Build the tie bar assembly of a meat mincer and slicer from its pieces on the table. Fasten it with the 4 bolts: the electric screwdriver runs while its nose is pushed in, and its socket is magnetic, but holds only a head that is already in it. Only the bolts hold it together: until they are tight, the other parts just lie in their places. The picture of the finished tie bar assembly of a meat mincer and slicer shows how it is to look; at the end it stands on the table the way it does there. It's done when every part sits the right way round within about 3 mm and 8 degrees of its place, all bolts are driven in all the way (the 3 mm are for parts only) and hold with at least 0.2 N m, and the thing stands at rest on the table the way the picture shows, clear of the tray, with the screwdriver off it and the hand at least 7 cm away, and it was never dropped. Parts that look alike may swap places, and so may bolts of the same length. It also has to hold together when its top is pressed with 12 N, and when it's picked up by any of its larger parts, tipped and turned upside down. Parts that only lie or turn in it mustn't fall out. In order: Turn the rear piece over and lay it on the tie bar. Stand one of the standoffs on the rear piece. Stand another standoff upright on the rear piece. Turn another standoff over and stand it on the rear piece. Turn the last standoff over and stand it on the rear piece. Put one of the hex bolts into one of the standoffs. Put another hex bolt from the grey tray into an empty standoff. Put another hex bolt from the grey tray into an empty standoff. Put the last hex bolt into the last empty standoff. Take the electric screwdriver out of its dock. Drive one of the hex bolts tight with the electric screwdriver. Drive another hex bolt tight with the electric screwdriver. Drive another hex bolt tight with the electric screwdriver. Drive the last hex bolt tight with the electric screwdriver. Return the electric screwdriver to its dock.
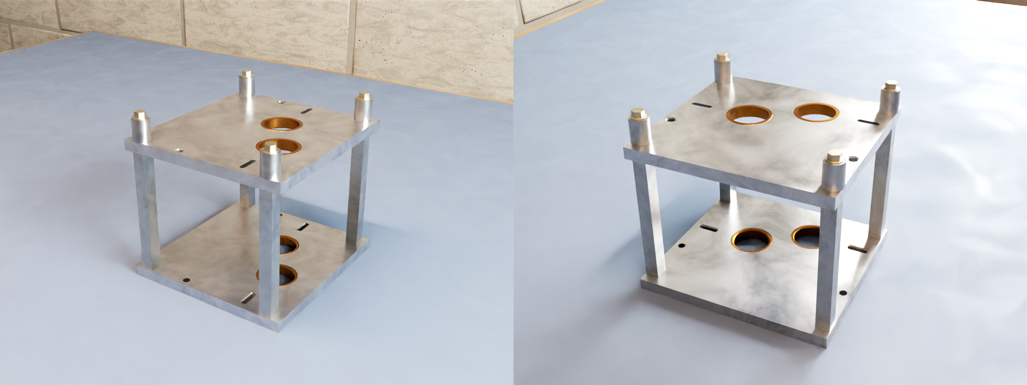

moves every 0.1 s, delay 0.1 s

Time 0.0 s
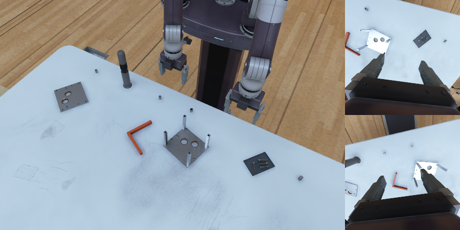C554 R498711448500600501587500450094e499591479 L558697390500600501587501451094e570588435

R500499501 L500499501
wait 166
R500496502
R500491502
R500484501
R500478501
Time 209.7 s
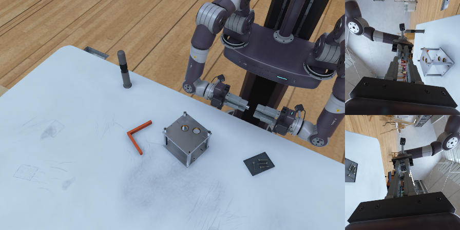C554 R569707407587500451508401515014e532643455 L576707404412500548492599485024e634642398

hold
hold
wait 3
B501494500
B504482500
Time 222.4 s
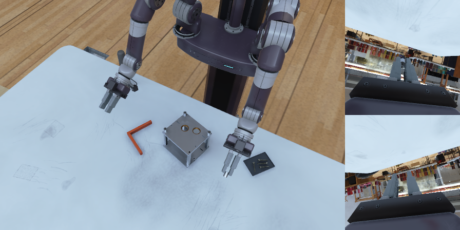C554 R426731421449561439575496434026e479635482 L550729348467555424593506464014e580635422

R529533543529503479500 L530533541531495482500
R539527546528501476500 L525528554535498484500
R544519548527500475500 L522521560536500486500
R545511546526500476500 L519513561535501488500
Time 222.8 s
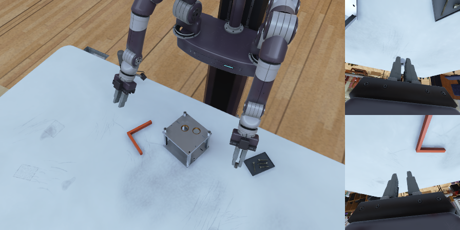C554 R439742438469589467573500432026e480630482 L560740365485587452595500469014e580630424

R546505540523498479500 L514505557532501489500e496487496
R546502528518495483500e508495497 L504499546526503490500
R543501515513493488500 L490495532519506492500e486496497
R539501505509491493500e515501494 L475493517512509495500
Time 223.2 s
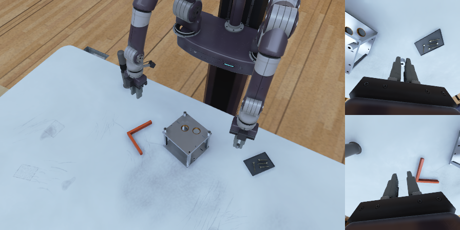C554 R457744452496600494576500435026e482625482 L563743387497600492594500465014e578625425

R531500497505491496500 L462490503507511498500
R522502495502493498500 L455492495503511500500
R512499496500496499500 L452490490501511500500
R506500499500498499500 L452491490500511500500
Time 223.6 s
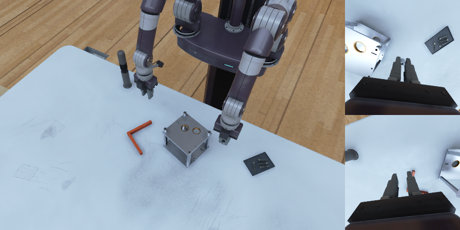C554 R469744451500600501583500444026e487626479 L547739387501600501587500451014e570626424

L452493490500510501500
L452496490500509501500
L455499490500508501500
L461502492499506501500
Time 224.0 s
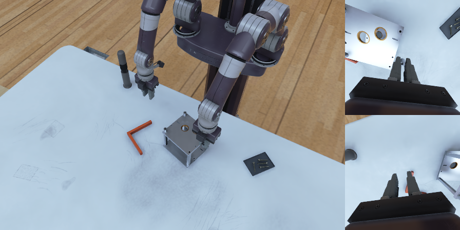C554 R469744450501600501584500445026e488626479 L525737381501600502579500438014e557634422

L471504494499504501500
L481505496500503501500
L490505499500502501500
L496503500
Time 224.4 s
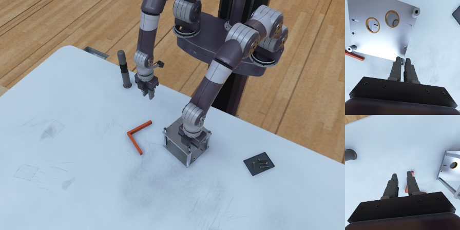C554 R469744450501600501584500445026e488626479 L515739379501600501576500435014e552640421

hold
hold
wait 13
L501500501
L501502500
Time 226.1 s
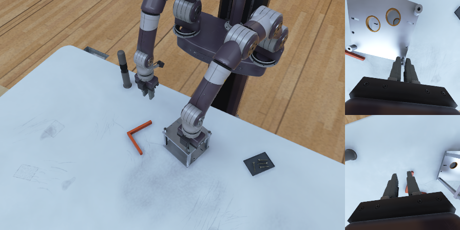C554 R469744450501600501584500445026e488626479 L515739379500600501576501435014e551640421

L501503500
L502503500
L502503500
L501503500
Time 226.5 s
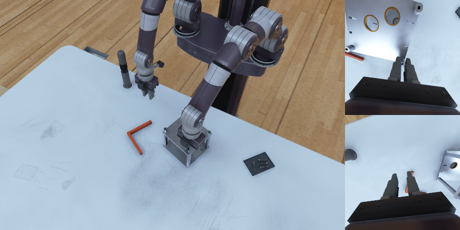C554 R469744450501600501584500445026e488626479 L515741379500600501576501435014e551641420

L501503500
L501503501
L501503501
L500502501
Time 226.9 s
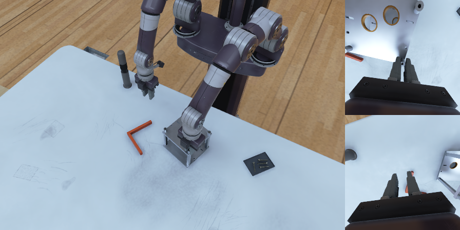C554 R469744450501600501584500445026e488626479 L515743379500600501576501435014e551642420

L501502501
L501499501
hold
hold
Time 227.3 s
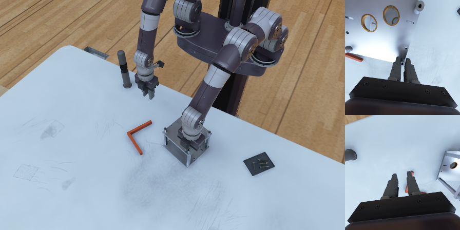C554 R469744450501600501584500445026e488626479 L515743379500600501576500435014e551642420

hold
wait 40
L501499500500500500514
L501499500500500500510
hold
